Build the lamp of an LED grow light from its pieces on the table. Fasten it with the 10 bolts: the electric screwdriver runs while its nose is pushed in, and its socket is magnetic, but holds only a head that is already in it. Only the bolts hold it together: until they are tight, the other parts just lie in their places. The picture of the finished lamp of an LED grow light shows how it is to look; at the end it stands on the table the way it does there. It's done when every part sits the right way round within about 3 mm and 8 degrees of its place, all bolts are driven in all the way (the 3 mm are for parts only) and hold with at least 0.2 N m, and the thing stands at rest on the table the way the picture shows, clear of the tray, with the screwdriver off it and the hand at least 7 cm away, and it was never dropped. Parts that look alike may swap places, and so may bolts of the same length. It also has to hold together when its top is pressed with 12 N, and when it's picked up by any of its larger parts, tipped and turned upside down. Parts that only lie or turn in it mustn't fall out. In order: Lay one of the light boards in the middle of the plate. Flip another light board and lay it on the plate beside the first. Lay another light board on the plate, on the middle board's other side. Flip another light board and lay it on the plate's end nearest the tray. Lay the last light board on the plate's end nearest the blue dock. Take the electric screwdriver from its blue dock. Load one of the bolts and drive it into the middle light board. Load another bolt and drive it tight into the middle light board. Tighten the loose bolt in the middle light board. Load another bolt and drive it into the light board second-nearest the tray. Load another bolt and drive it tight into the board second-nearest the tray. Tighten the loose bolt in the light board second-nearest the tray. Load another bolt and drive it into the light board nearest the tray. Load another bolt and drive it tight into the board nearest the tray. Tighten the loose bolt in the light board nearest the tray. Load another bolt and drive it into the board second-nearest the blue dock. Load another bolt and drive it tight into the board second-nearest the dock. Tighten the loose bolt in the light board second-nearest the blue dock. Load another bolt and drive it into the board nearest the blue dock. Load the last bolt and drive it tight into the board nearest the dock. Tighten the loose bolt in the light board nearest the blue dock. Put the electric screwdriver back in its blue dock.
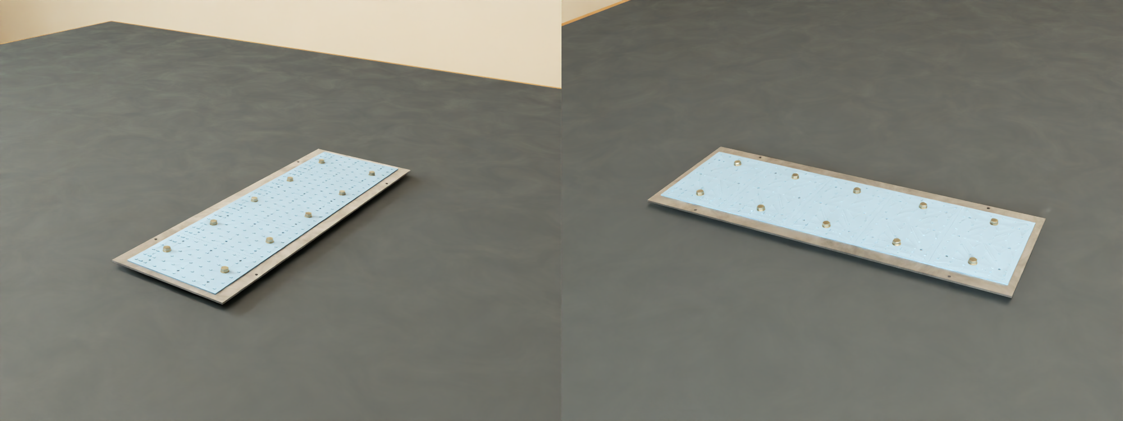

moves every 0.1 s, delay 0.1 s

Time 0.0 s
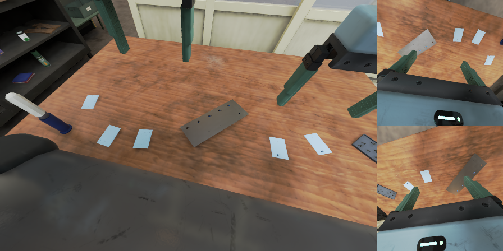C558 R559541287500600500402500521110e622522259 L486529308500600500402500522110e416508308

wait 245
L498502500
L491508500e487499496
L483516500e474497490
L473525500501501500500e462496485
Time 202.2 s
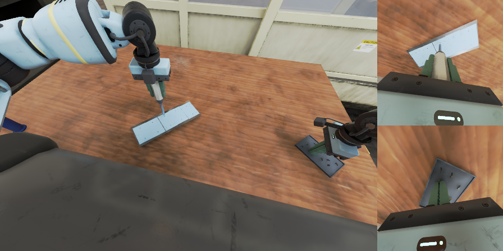C558 R625618294500600499539501592002e642543222 L473583336500600500600500495030e401531307

R500493499
hold
R500499500
hold
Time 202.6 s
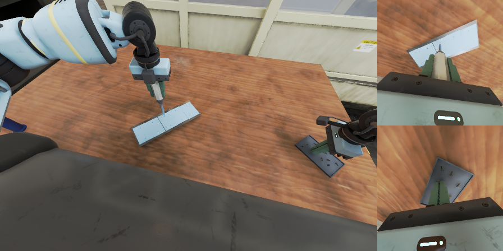C558 R625616294500600499539501592002e642542222 L473583336500600500600500495030e401531307

hold
hold
hold
hold
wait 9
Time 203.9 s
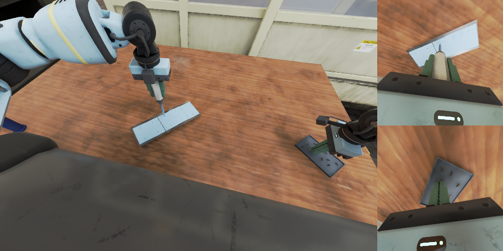C558 R625616294500600499539501592002e642542222 L473583336500600500600500495030e401531307

hold
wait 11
L500500500
L500503501
L500507503
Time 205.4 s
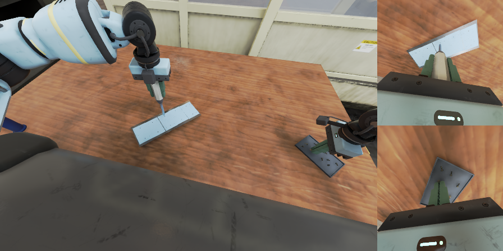C558 R625616294500600499539501592002e642542222 L473583336500600500600500495030e401531307

L500506502e500508500
L500502501
hold
hold
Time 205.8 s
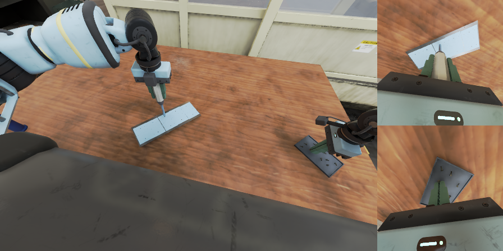C558 R626617295500600499539501592002e642542222 L473586337500600500600500495030e401534308

hold
hold
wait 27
L499498501e500505500
hold
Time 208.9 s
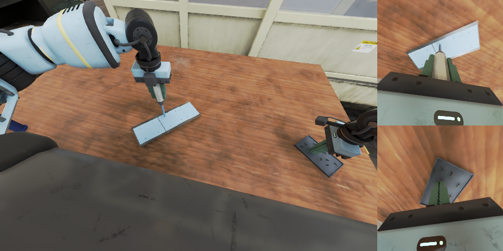C558 R626617294500600499539501592002e642542222 L473586337500600500600500495030e401534308

hold
hold
hold
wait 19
Le500504500
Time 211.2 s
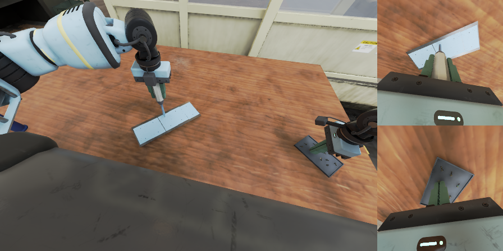C558 R626617295500600499539501592002e642543222 L472586338500600500600500495030e401536308

hold
L501499499
hold
hold
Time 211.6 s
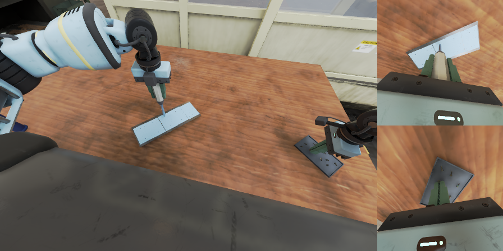C558 R626617295500600499539501592002e642543222 L473586338500600500600500495030e401537308

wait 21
L500500500
L500502500e500506500
L500503500
L500502500
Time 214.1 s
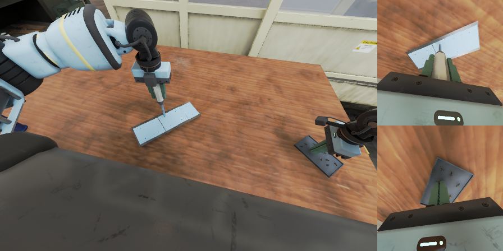C558 R626617294500600499539501592002e642542222 L473587337500600499600500495030e402538308

hold
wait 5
L499500500
L498501499e498506499
hold
